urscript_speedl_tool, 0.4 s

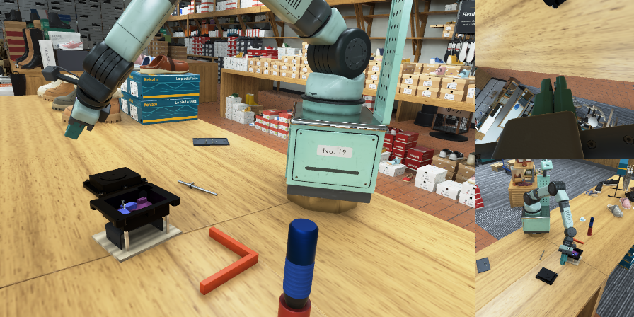R -384 206 766, -58 71 39, 12 55 -83, 6. Camera 389, 1 32 95, 100 -4 0

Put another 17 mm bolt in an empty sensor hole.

speedl(in_tool([0.103, 0.174, -0.108, -0.27, 0.13, 0.79]), a=5)
rq_move(246)
